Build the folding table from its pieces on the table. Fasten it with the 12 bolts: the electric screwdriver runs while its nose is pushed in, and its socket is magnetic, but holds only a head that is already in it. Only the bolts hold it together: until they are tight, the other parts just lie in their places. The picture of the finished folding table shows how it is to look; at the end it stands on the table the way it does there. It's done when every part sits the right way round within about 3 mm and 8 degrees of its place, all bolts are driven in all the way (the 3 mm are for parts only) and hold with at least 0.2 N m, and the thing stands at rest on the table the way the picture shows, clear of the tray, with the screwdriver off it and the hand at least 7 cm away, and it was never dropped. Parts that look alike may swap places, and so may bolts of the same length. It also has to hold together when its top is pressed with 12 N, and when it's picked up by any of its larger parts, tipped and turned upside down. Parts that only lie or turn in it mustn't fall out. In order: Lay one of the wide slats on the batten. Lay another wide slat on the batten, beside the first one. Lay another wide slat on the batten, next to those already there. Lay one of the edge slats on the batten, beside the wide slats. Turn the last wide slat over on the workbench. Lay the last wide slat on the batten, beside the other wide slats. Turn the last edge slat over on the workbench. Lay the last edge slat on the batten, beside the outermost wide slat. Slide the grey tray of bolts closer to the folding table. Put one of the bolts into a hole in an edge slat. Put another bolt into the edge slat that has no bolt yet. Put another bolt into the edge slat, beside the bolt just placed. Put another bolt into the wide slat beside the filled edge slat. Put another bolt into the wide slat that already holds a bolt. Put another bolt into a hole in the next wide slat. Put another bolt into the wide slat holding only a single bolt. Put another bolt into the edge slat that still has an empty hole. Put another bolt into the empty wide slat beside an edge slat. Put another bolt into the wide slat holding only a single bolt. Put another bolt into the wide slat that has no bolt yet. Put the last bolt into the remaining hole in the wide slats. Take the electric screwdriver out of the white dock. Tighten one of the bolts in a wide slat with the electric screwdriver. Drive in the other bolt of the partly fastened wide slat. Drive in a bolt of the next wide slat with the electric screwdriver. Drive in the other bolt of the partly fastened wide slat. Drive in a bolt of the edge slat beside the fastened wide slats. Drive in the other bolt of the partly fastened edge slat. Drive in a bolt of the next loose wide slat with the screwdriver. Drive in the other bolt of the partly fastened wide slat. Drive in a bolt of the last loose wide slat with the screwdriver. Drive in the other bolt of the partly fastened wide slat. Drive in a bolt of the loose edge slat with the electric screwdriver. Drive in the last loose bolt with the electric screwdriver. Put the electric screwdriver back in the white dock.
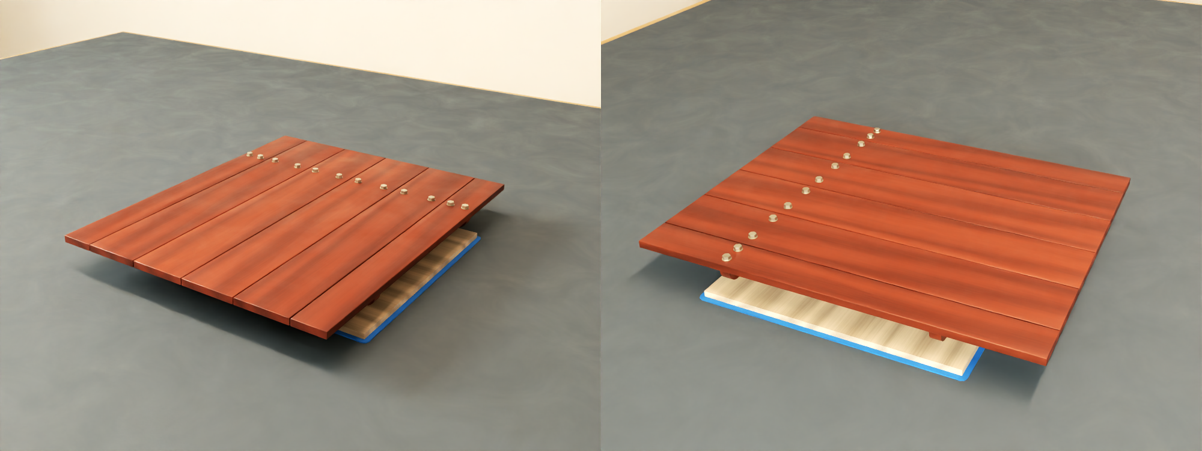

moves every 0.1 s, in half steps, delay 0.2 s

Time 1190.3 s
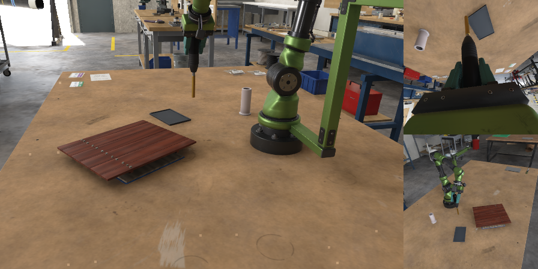C523 R491552540489584553403502477038e573487503

R585490565502558499500
R586490561500558500500
R589494559500560500500
R592496552502560499500
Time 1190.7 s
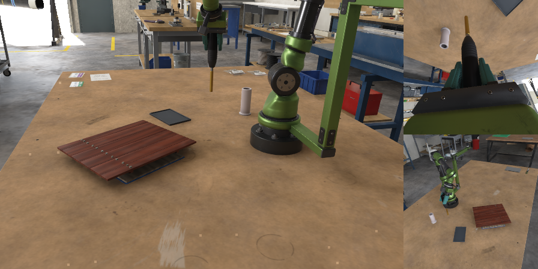C523 R509550555512584553402502519038e575488501

R592496543502560499500
R594496542500560500500
R590500543500556500500
R572514531500544500500
